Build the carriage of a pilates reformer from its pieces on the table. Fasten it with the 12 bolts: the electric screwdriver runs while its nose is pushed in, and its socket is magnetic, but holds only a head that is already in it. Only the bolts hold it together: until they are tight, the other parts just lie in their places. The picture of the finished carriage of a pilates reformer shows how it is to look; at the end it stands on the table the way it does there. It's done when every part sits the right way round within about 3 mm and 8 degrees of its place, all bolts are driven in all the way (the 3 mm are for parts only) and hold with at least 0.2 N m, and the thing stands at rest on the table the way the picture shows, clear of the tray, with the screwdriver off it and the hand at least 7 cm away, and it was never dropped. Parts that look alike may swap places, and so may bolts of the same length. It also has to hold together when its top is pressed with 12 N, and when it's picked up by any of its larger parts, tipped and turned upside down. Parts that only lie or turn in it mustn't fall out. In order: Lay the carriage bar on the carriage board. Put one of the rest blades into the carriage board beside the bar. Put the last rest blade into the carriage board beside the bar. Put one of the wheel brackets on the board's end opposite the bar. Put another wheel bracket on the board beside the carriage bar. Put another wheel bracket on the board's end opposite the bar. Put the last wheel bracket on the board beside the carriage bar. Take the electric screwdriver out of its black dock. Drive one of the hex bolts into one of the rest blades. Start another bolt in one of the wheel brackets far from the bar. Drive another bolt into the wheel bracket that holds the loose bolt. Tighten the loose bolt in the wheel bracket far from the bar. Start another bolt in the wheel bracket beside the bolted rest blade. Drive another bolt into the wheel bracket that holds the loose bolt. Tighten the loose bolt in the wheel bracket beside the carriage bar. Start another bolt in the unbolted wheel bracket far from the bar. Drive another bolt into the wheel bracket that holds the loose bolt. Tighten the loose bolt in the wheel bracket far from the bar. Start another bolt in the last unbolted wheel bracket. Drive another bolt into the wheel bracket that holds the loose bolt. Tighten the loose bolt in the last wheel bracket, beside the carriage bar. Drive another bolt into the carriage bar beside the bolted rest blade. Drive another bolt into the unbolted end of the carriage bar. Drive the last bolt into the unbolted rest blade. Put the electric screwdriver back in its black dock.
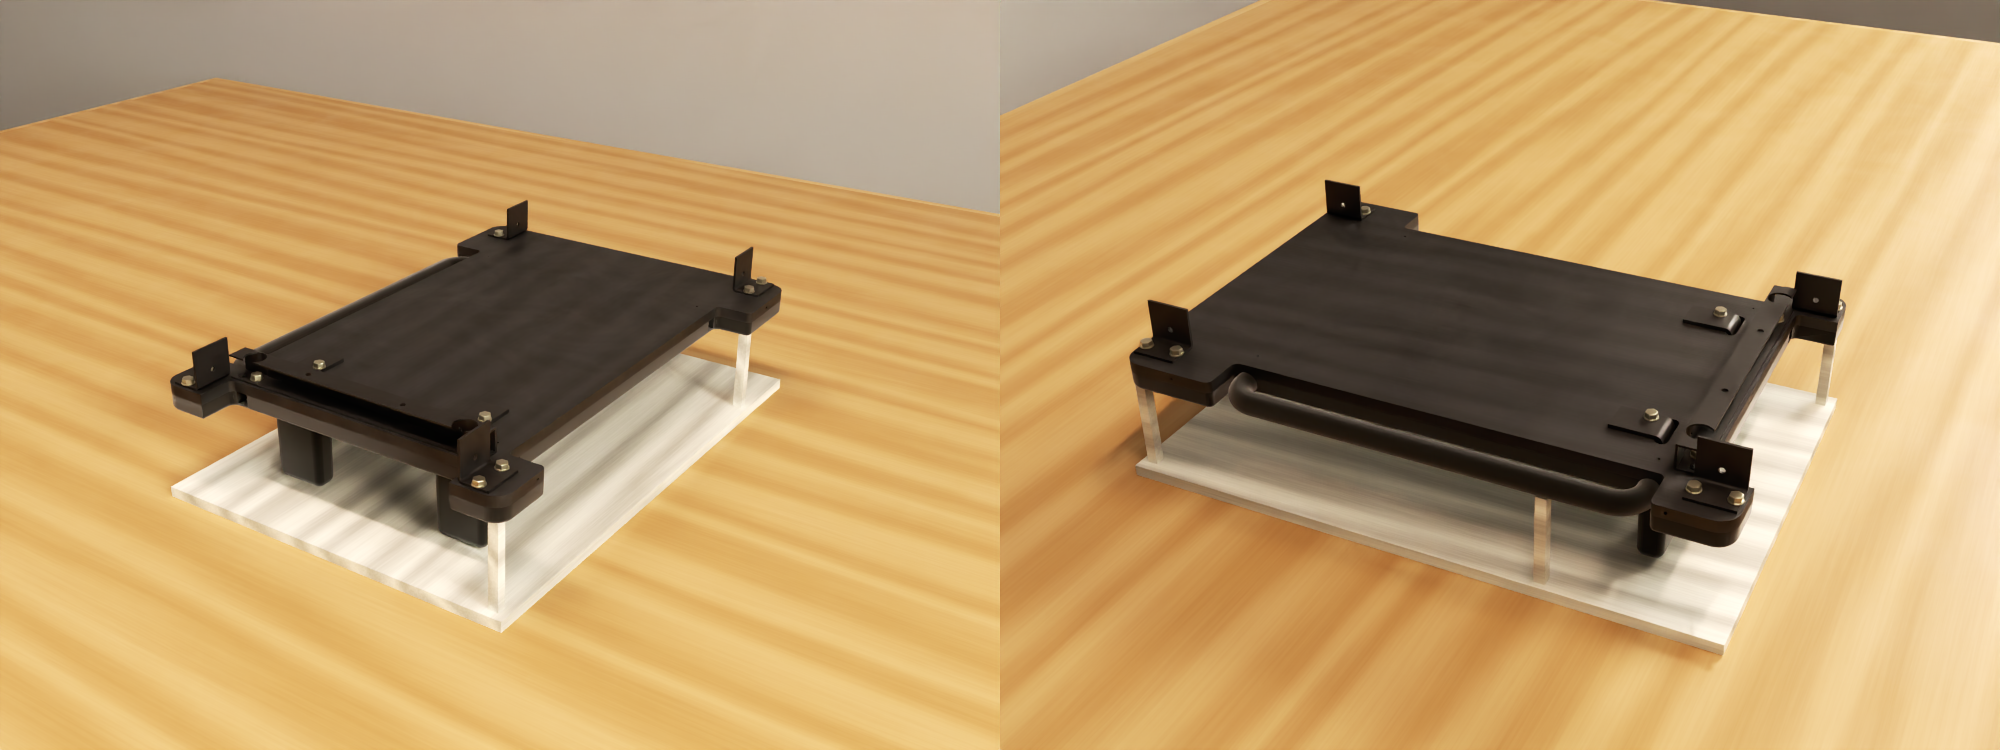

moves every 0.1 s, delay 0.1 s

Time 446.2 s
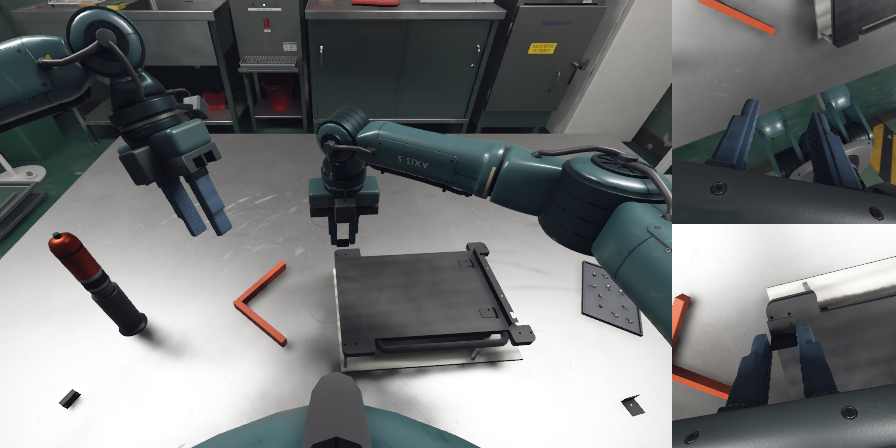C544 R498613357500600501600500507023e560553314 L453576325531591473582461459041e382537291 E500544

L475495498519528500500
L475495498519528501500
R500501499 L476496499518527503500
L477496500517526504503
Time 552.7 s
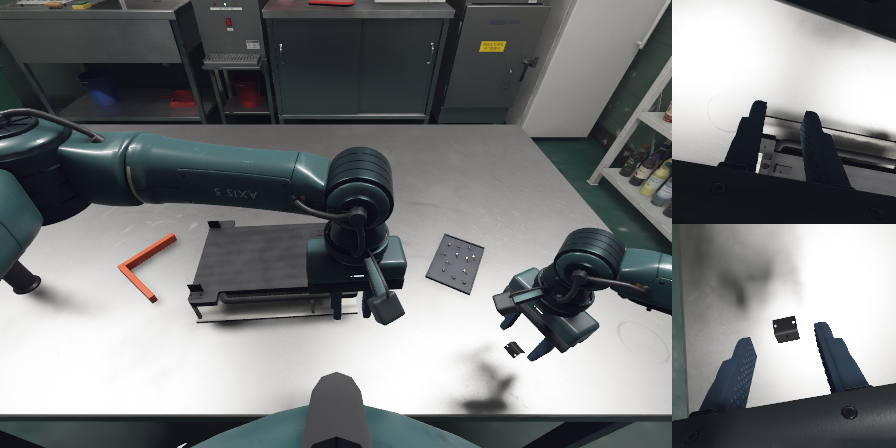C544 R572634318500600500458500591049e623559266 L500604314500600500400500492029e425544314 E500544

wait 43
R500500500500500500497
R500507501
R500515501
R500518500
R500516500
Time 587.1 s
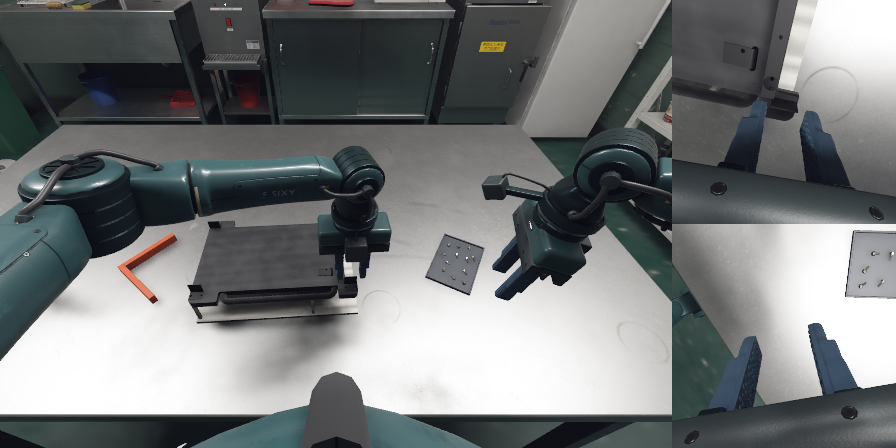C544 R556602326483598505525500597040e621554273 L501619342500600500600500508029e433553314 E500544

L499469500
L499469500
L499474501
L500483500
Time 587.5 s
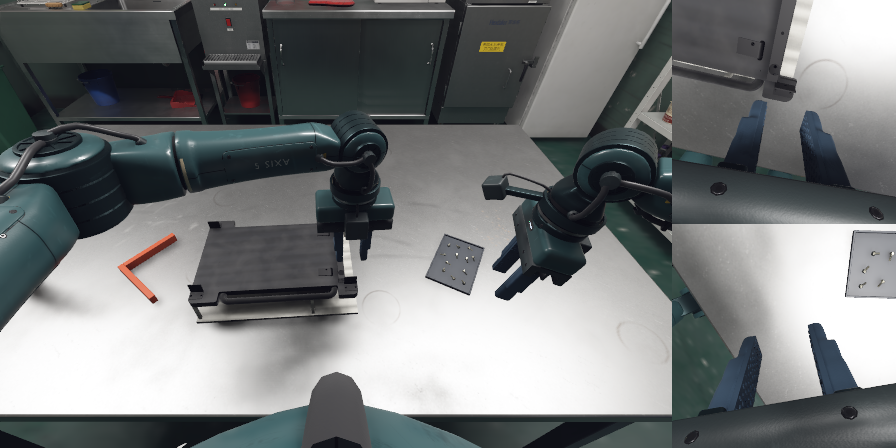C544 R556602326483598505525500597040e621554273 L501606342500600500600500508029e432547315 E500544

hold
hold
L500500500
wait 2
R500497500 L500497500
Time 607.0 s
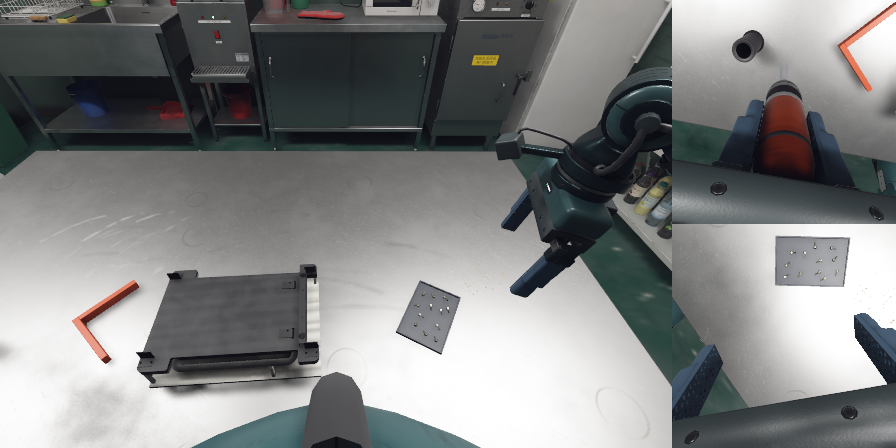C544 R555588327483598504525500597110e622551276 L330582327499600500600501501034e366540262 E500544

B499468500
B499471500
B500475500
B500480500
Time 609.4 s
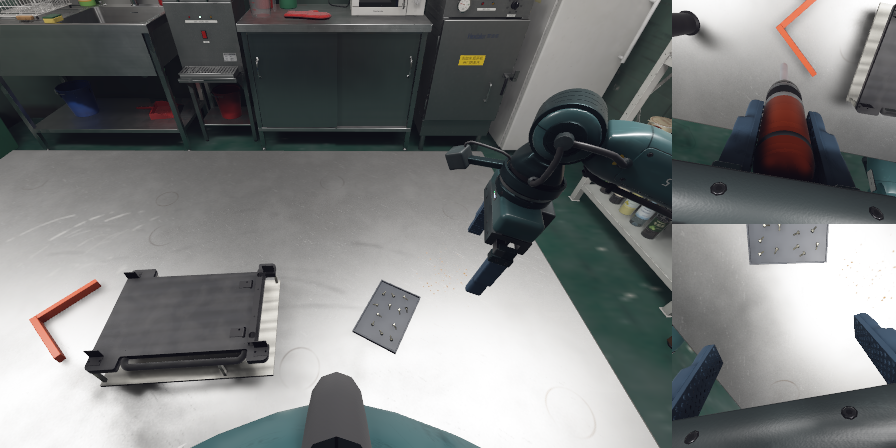C544 R541599334488599503532501595110e609557289 L349582326499600500600501501034e362540254 E500544

R462528519499506496500 L550501496
R462529520499506496500 L551501496500499499500
R462528520499506497500 L551500497
R461528519499506497500 L551500497
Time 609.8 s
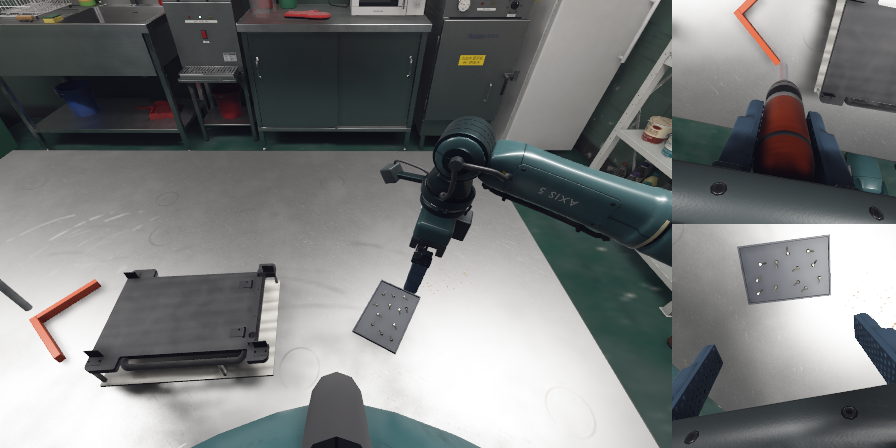C544 R525611342494600502541501591110e592563301 L370583324499600501600501502034e362541252 E500544

R462527519500506496500 L552501496
R465526518500505497500 L552501494
R473521514500504498500 L552500494
R483514510500503498500 L552499496e505498518
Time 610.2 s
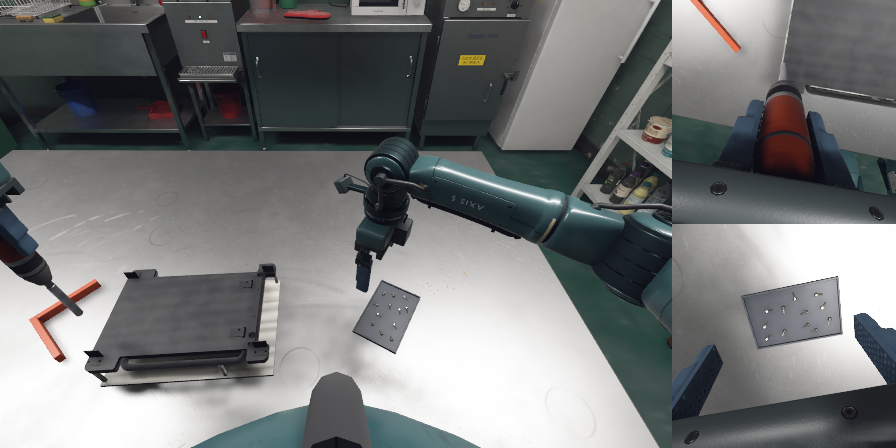C544 R511621349498600501547500588110e577566307 L390584322499600501600501502034e362541254 E500544

R492507505 L551499496
R497503502 L551500495
L550501495500499500500
L550500495e512500529
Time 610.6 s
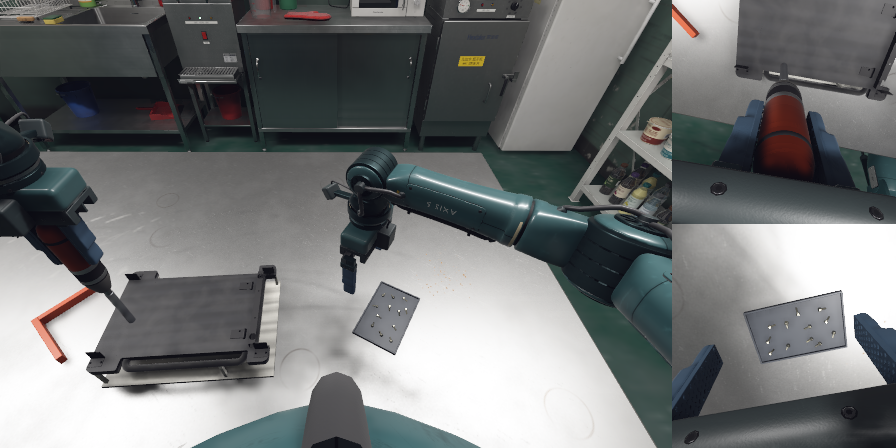C544 R508625351500600501549499587110e570568309 L412586321499600501600501502034e365543263 E500544

Re502502501 L550500495
L551500496e518499535
R501500500 L551501496
L550499497500500499500
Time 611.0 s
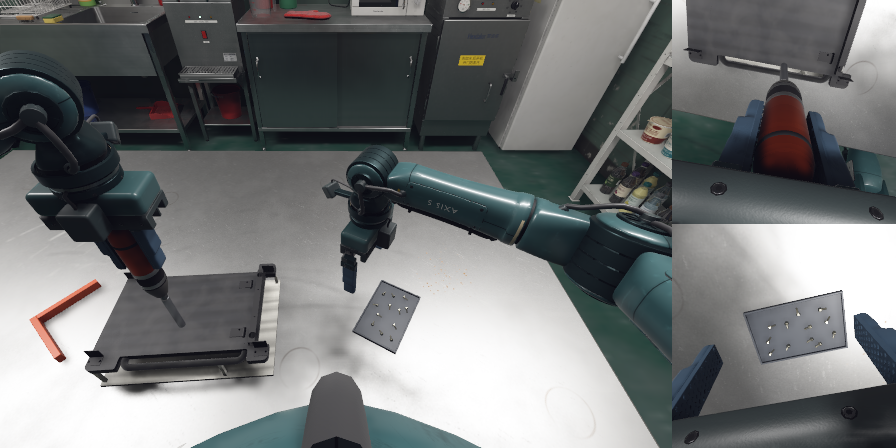C544 R508624351500600501549499587110e571567309 L437585319499600501600501503034e374542281 E500544

L550500496
L549499497
L550499496500499500500e535497534
L550500495
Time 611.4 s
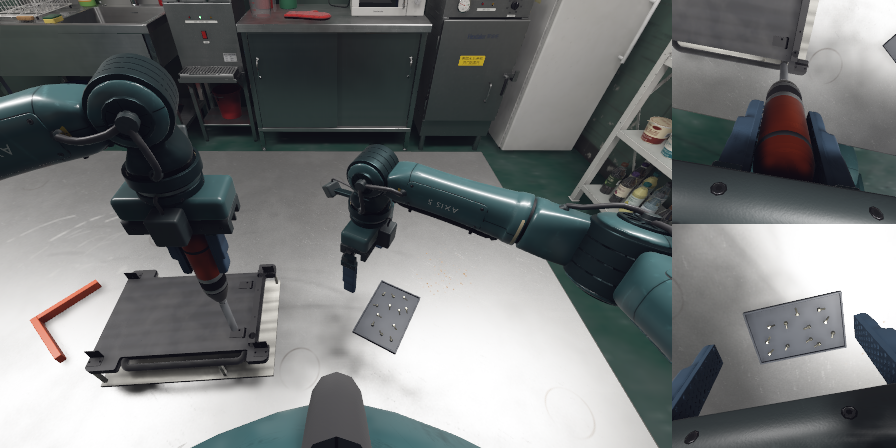C544 R508624351500600501549499587110e571567309 L458585317500600500600500504034e388542296 E500544

L550499495
L550499495
L549500494
L545499495
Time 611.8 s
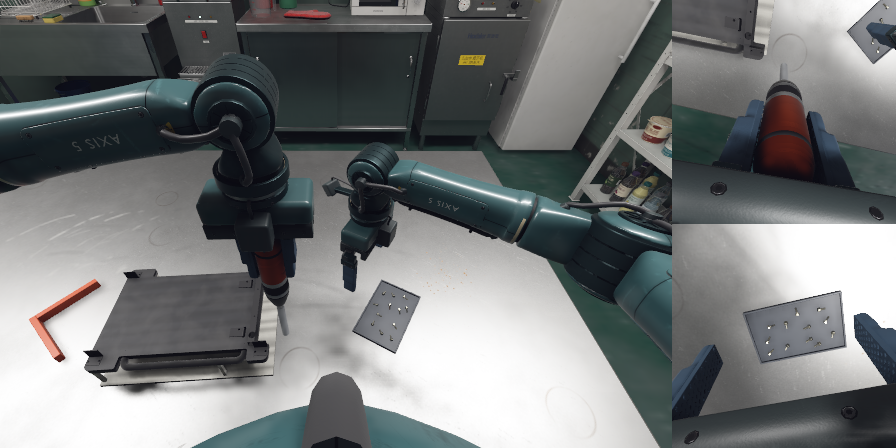C544 R508623351500600501549499587110e571567309 L480585315500600500600500504034e406541308 E500544

L535499497
L524499498
L512499499
hold
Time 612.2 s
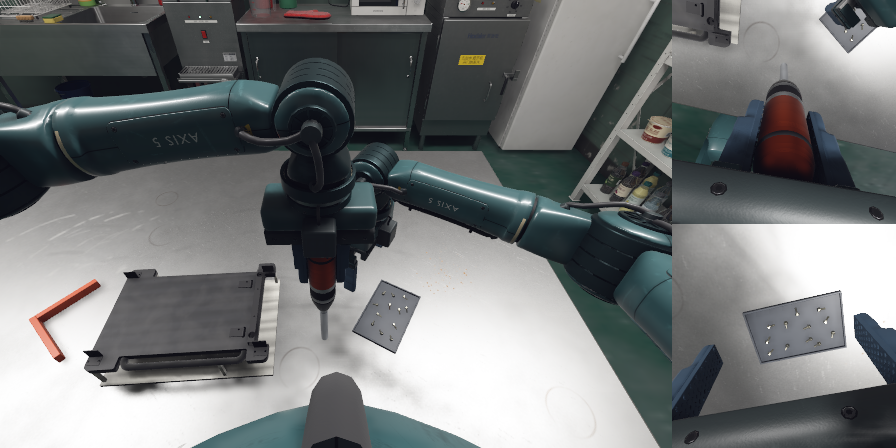C544 R508623351500600501549499587110e571567309 L491585314500600500600500504034e417541312 E500544

L500499500
hold
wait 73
R501502499500501500483
R505508496499503500500
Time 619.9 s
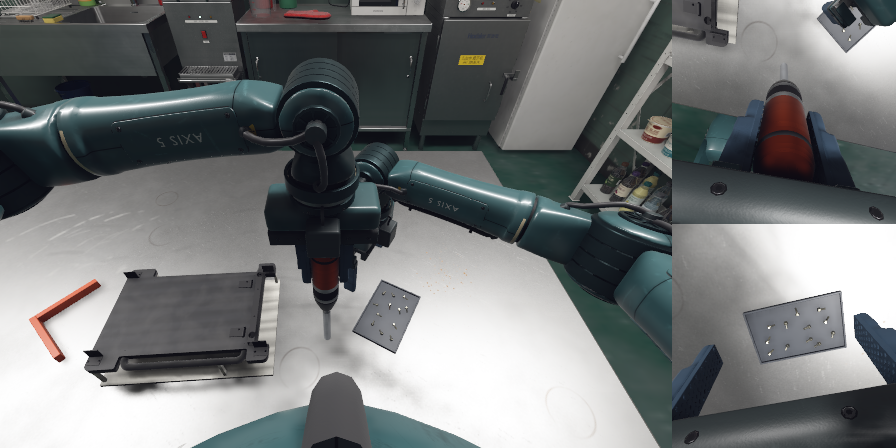C544 R508624351500600501549499587109e571567309 L491585314500600500600500504034e417541312 E500544

R510517492499504499460
R514526489499506499460
R518532486499508499460
R519535484499509499460
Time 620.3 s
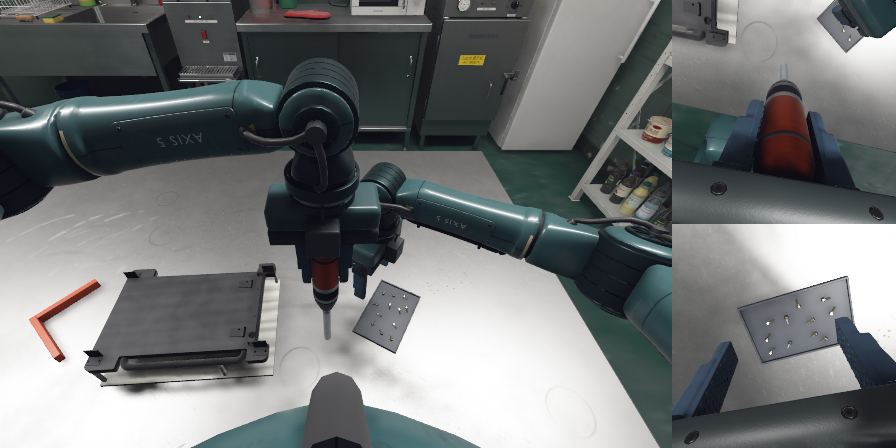C544 R514634347501600499557500582073e576572305 L491585314500600500600500504034e417541312 E500544

R517534486499508499460
R511531491500505499460
R506527495500503499460
R502521498500501500463
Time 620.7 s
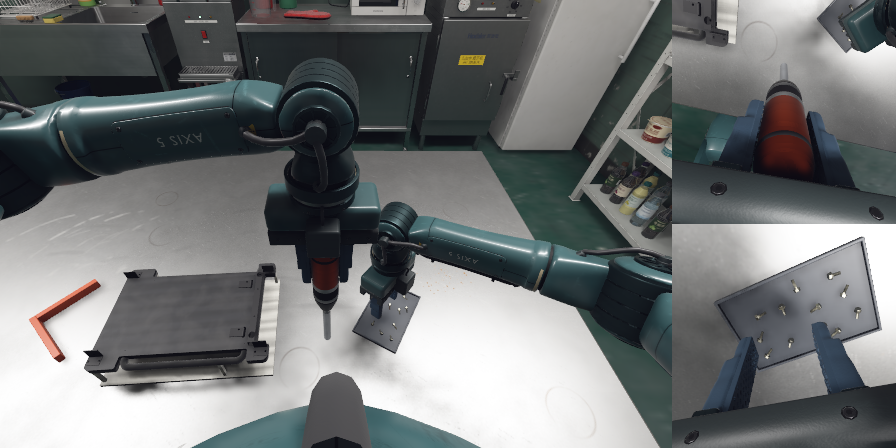C544 R519648342502600498564500577037e579578301 L491585314500600500600500504034e417541312 E500544

R501515499
R500507500
hold
hold
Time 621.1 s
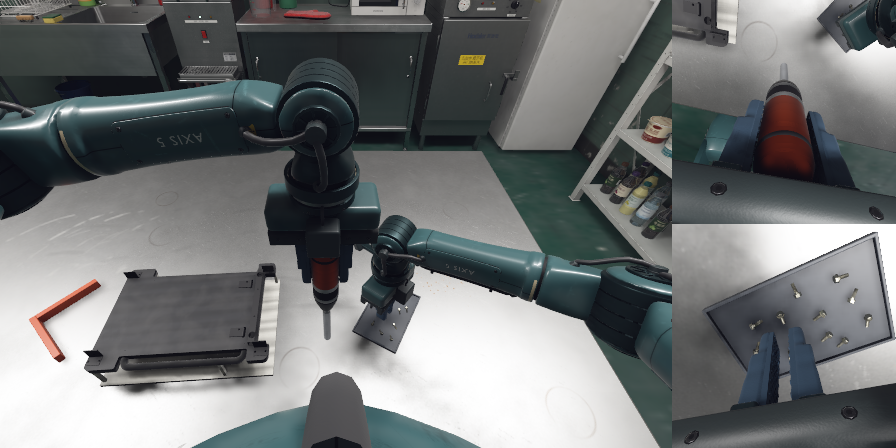C544 R519652342502600498564500577008e578579300 L491585314500600500600500504034e417541312 E500544

hold
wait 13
R500504501500497500500
R500509501500493500500
R500510501500493500500
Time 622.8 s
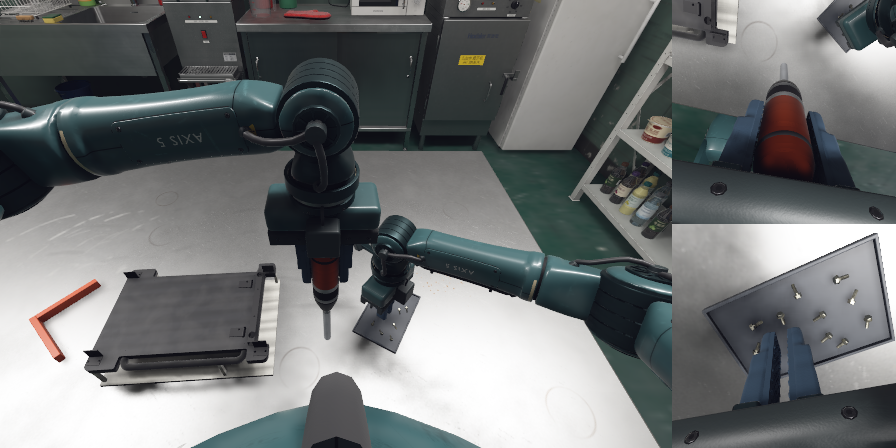C544 R519653343502600498561500579008e577580300 L491585314500600500600500504034e417541312 E500544

R501508501500495500500
R501505501500497500500
R500504500
R500504500
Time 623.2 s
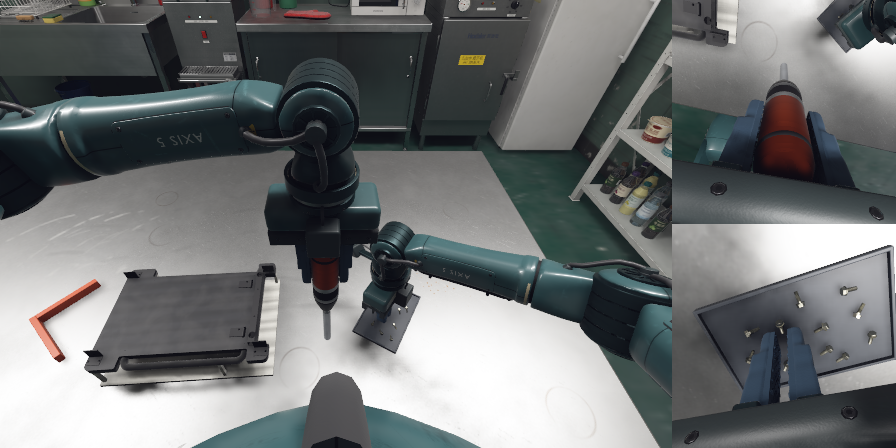C544 R519656343502600498555500583008e576581300 L491585314500600500600500504034e417541312 E500544

R500504500
R500503500
hold
hold
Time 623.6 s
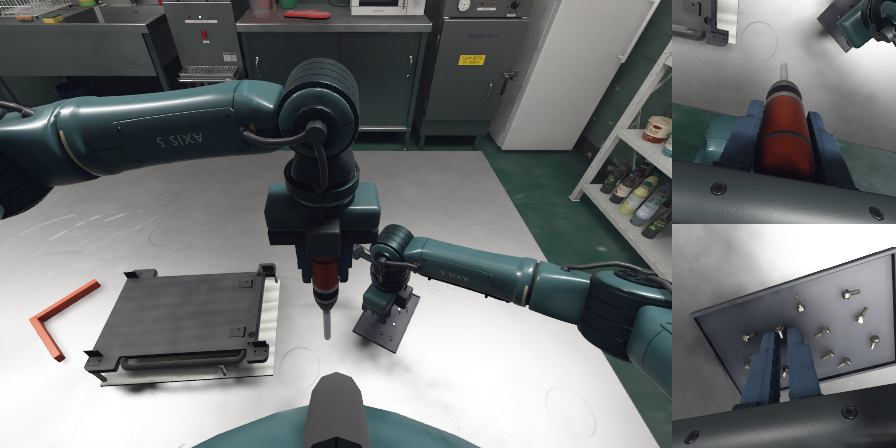C544 R519657343502600498556500583008e576581300 L491585314500600500600500504034e417541312 E500544

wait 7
R500501499500500500497
hold
R500501500
R500501501500500499497
hold
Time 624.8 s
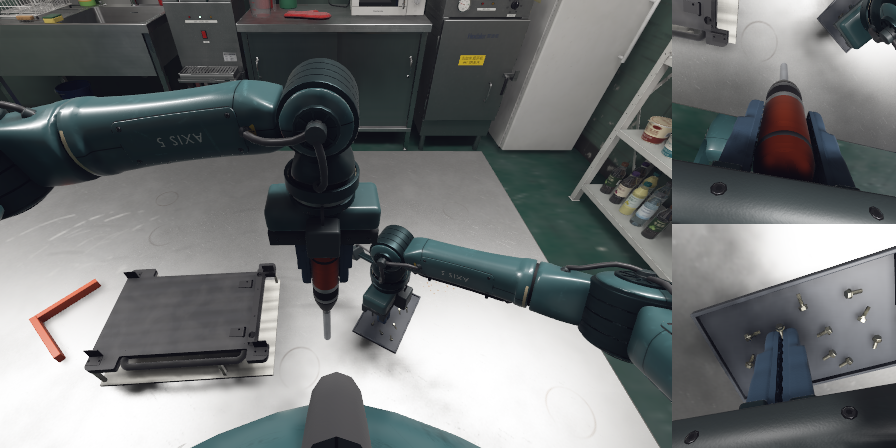C544 R519657343502600498555500583001e576581300 L491585314500600500600500504034e417541312 E500544

hold
hold
hold
R500501500500500500507
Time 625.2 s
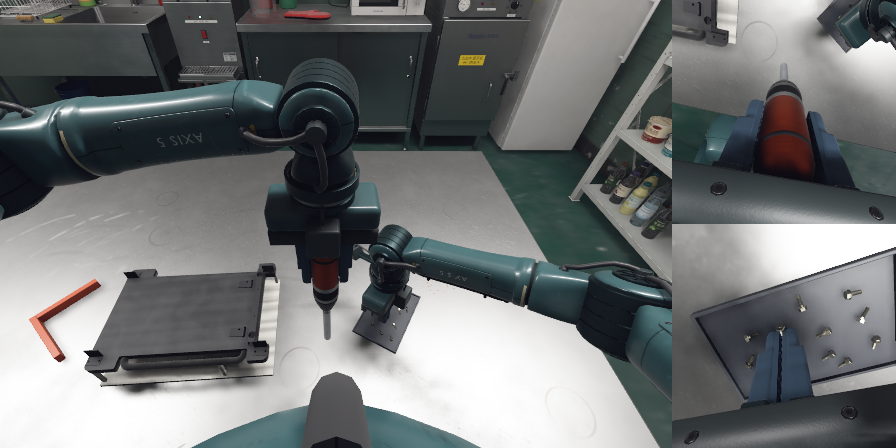C544 R519657343503600498555500583001e576581300 L491585314500600500600500504034e417541312 E500544

hold
R500500500
R500494500
R500486500
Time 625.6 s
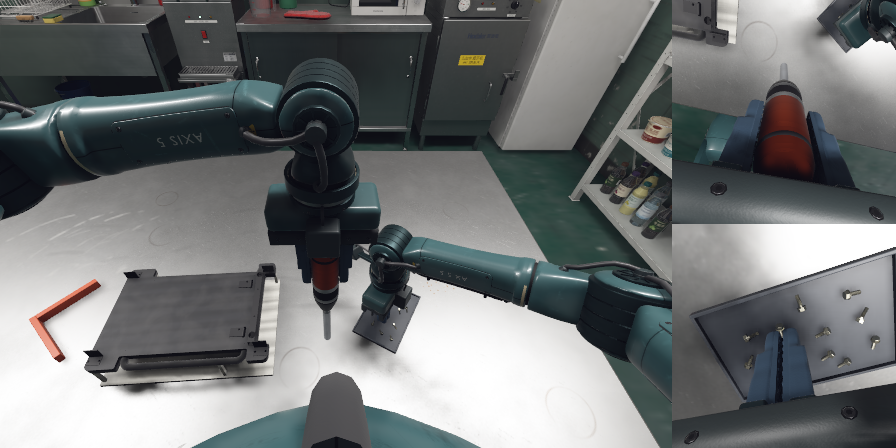C544 R519657343503600498555500583002e576581300 L491585314500600500600500504034e417541312 E500544

R498480497497495504500
R497480492491489508500
R493486486485482516500
R489492480481475524500
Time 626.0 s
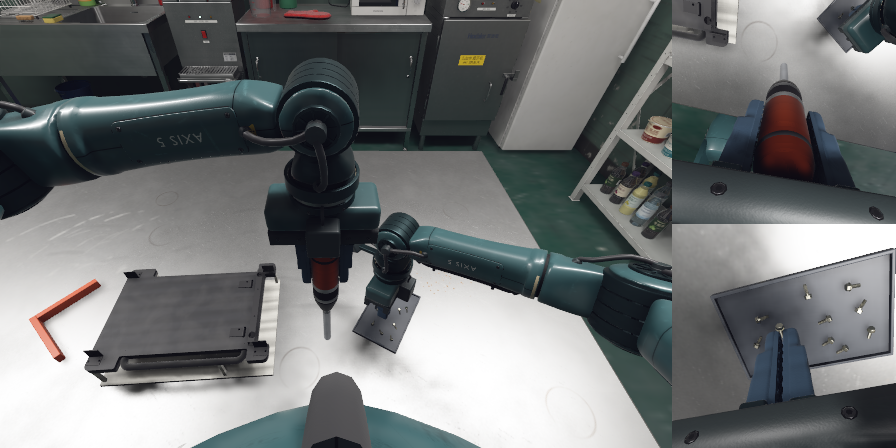C544 R518649340495599489545512589002e579578301 L491585314500600500600500504034e417541312 E500544

R486494476483473532500
R485494474486476537500
R484493474491480542500
R483491475497485545500
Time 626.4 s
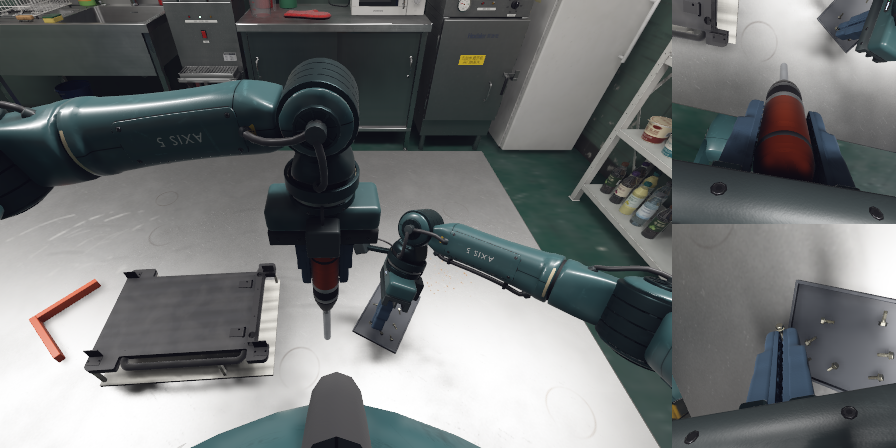C544 R512647329460582458496544590002e582585295 L491585314500600500600500504034e417541312 E500544

R484490476504493545500 L505500500
R484490478509500544500 L511502500
R487491481512505538500 L518505499
R489492485513509530500 L522507498
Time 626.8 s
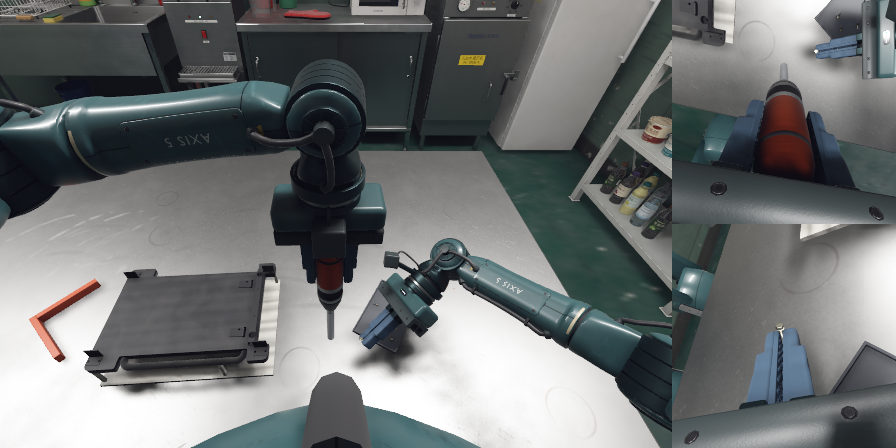C544 R505642319421544458465523591002e588596279 L494586314500600500600500504034e421541313 E500544

R491494490511509520500 L520507498
R494497494508507512500 L515505499
R497498497505504506500 L508502500
L503500500
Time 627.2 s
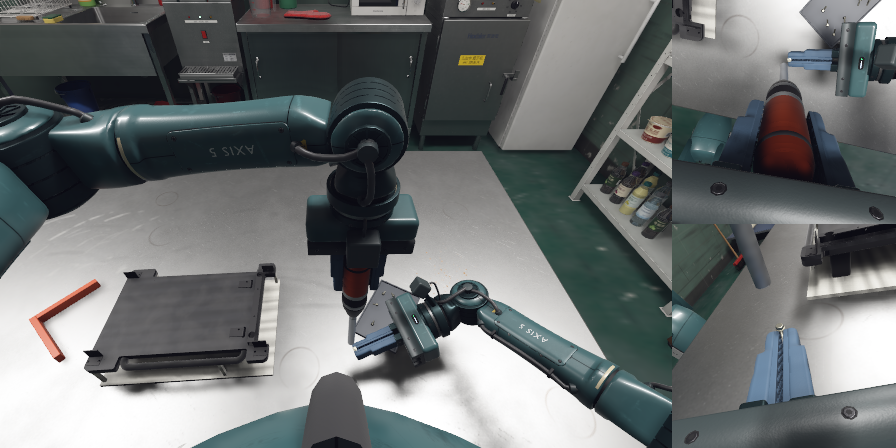C544 R502639315407526473472501596002e591601269 L502589314500600500600500504034e428542314 E500544

hold
hold
hold
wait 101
L500503500
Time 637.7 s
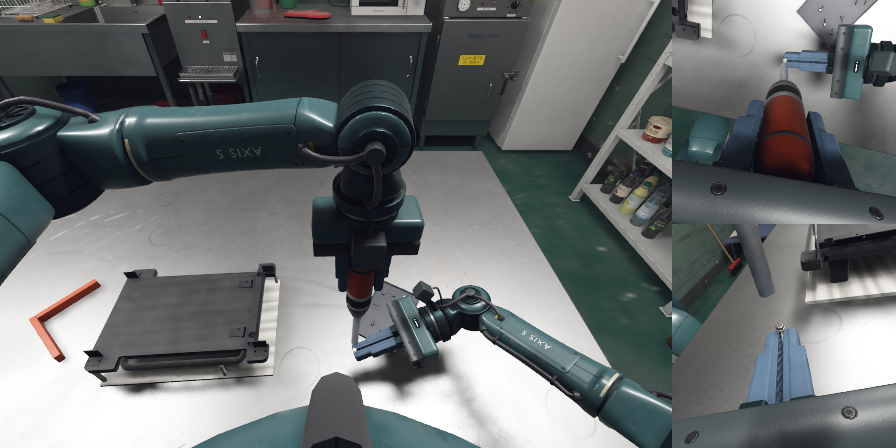C544 R502639315407526474473500596002e591601269 L502589314500600500600500504034e428542314 E500544

L501509501
L501512501
L501511501
L500507501
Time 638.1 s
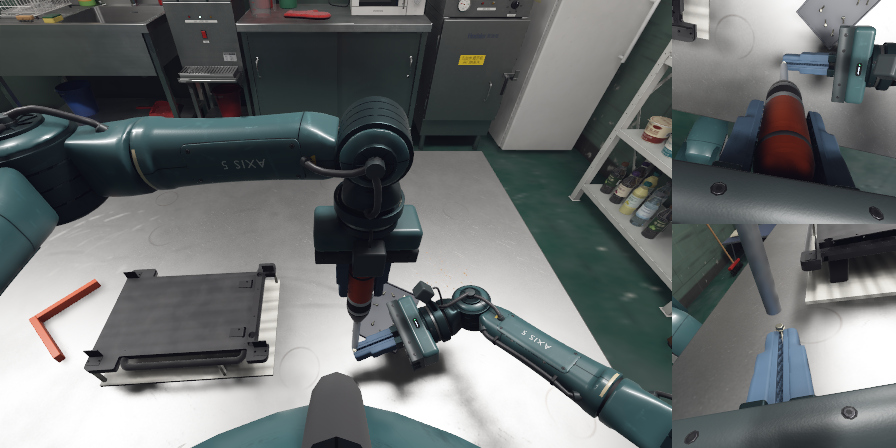C544 R502639315407526474473500596002e591601269 L503594314500600500600500504034e428545314 E500544

hold
L500499500
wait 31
L500501500
L500503500
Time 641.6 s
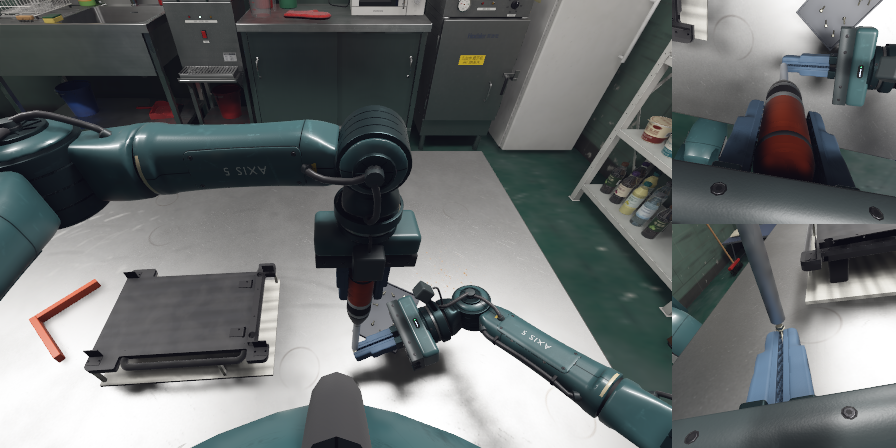C544 R502639315407526474473500596002e591601269 L503595314500600500600500504034e428545314 E500544

L500504500
L501503500
hold
hold
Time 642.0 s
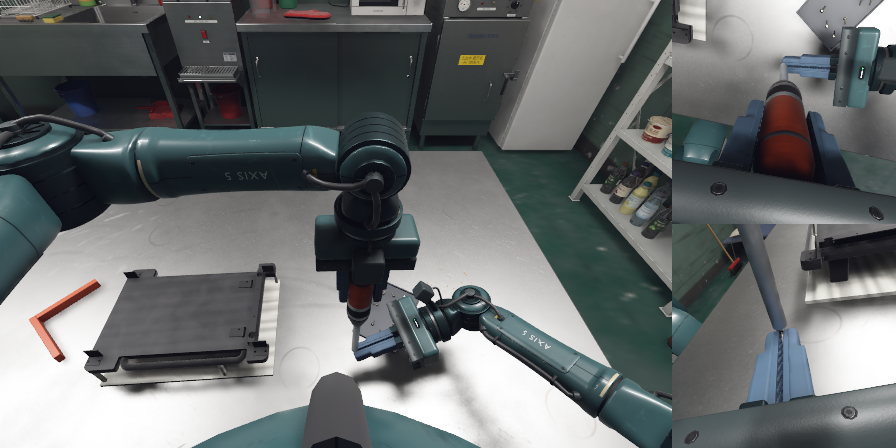C544 R502640315407526474473500596002e591601269 L503597314500600500600500504034e428546314 E500544

hold
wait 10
R500499500500500501500
hold
hold
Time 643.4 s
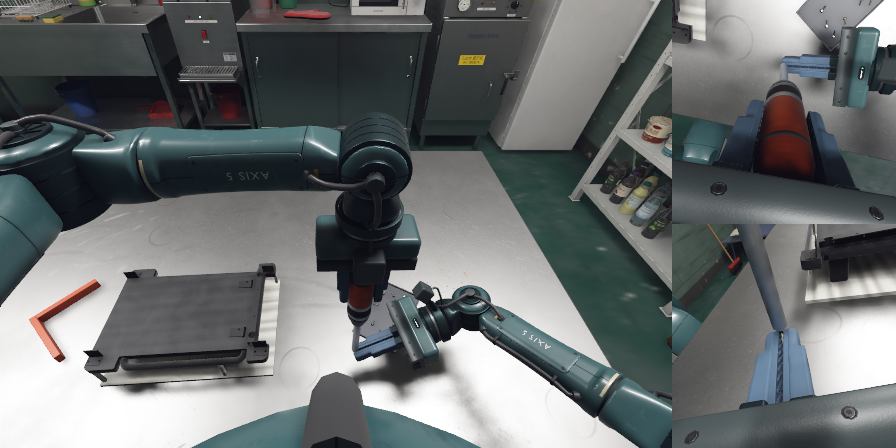C544 R502640315407526474473499596002e591601269 L503597314500600500600500504034e428546314 E500544

L499500499
hold
L499501498
R500499500
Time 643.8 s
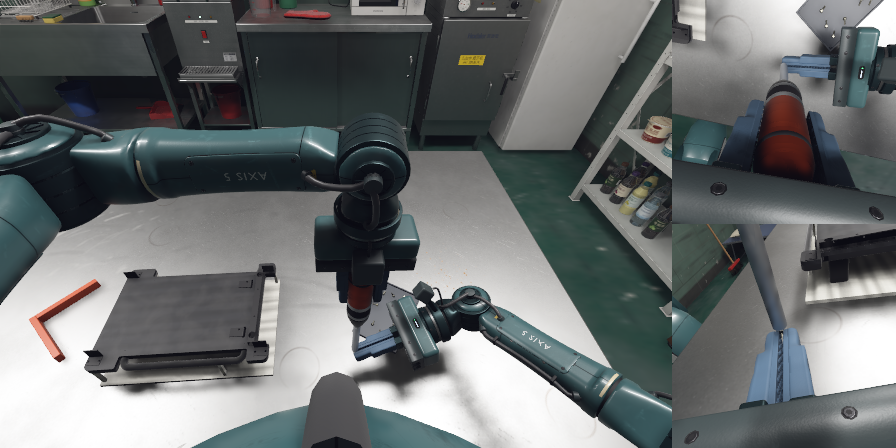C544 R502640315407526474473499596002e591601269 L503597314500600501600500504034e428546314 E500544

hold
hold
hold
hold
L500500500
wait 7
L500501500
L500503499
L500504499
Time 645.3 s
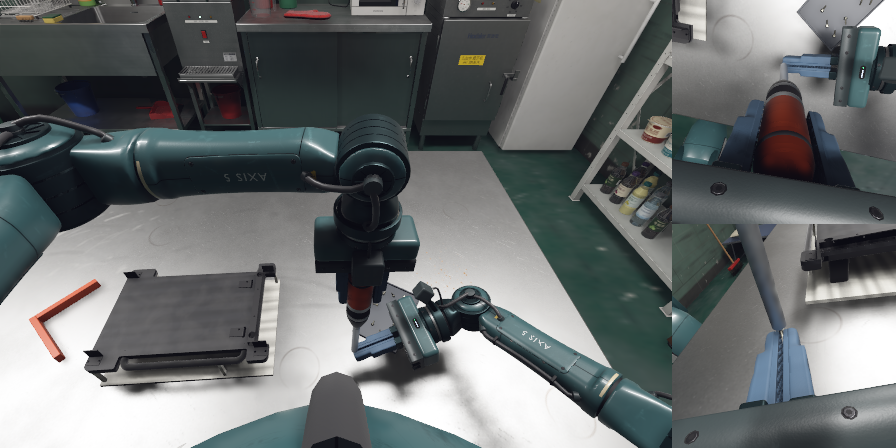C544 R502640315407526474473499596002e591601269 L503597314500600501600500504034e428546314 E500544

L500505500
R499498500500500502500 L500505500
R499497500499500504500 L500505499
R499497500498500506500 L500504499
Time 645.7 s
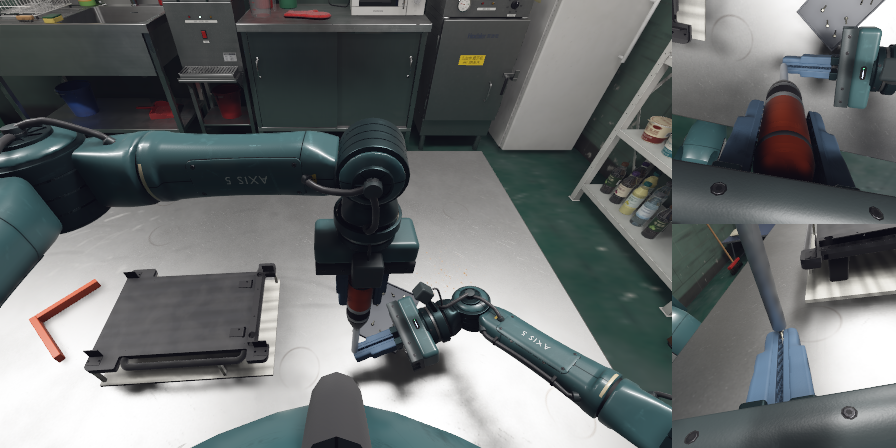C544 R502640315407525474473499596002e590601269 L503598314500600500600500504034e428547314 E500544

R499497500498500509500
R499497500497500511500
R499497500497500512500 L501503500
R499496500497500512500
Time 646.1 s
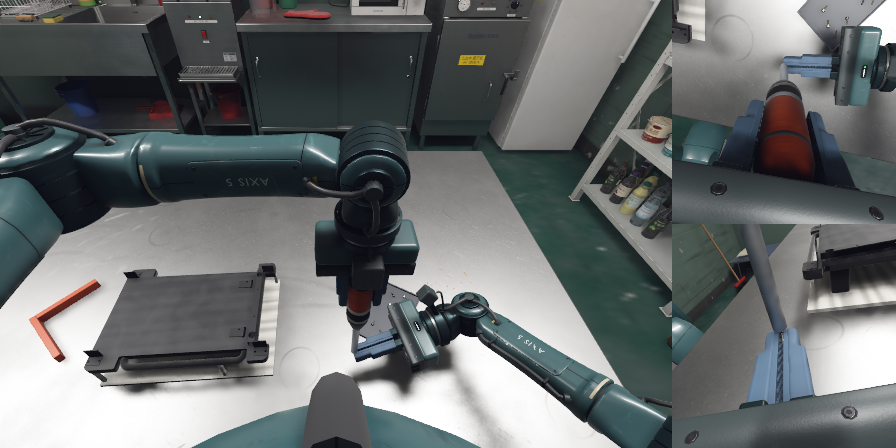C544 R502639315405512473473500596002e586604268 L503598314499600501600501504033e428547314 E500544

R499497500497501511500
R500497500498500507500
hold
R500498500500500501507
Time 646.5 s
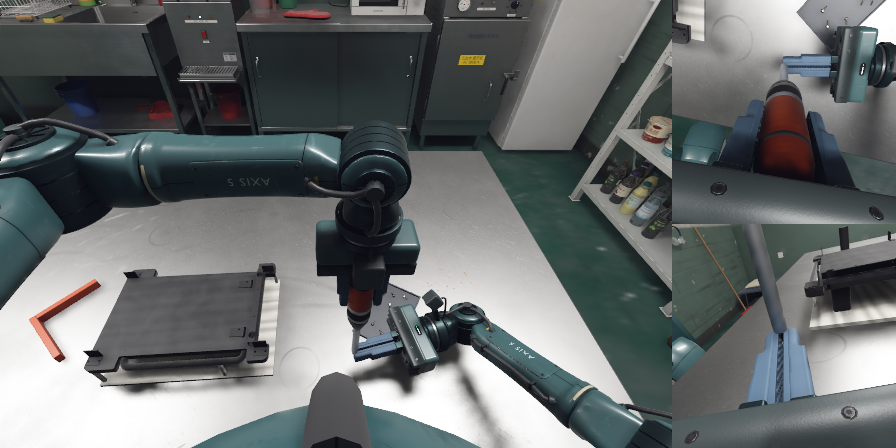C544 R502639315404500473473499596003e583606268 L503598314500600501600500504034e428547314 E500544

R499498500
L499501499
L499499499
L500498500
